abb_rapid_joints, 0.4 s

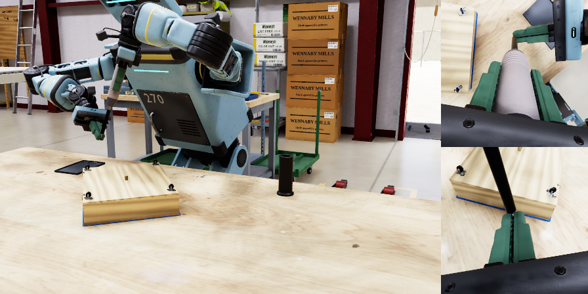R joints 109 48 -101 137 30 -30 -148, 399 -6 891, 31 81 -49, 95 -22 24, 2. L joints 133 34 -71 129 101 -87 60, 371 56 1050, 18 -29 -94, -64 -76 11, 33. Torso joints 363. Base. Camera 1254 1145 1168, -77 -60 -22, -61 79 -1
T_ROB_R: MoveAbsJ [109.4,47.9,-101.1,136.9,30.1,-30.1,-148.0], vmax, fine, tool0;
T_ROB_R: g_MoveTo 1.5;
T_ROB_L: MoveAbsJ [132.6,33.9,-71.3,129.0,101.3,-87.2,59.6], vmax, fine, tool0;
T_ROB_L: g_MoveTo 33.2;
Set_torso [363.5];
Set_base [0.0,0.0,0.0];

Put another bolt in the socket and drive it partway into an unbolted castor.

T_ROB_R: MoveAbsJ [109.4,48.0,-101.0,137.2,30.1,-30.2,-147.9], vmax, fine, tool0;
T_ROB_R: g_MoveTo 0.1;
T_ROB_L: MoveAbsJ [131.0,33.8,-69.7,128.8,101.1,-88.1,43.1], vmax, fine, tool0;
T_ROB_L: g_MoveTo 0.6;
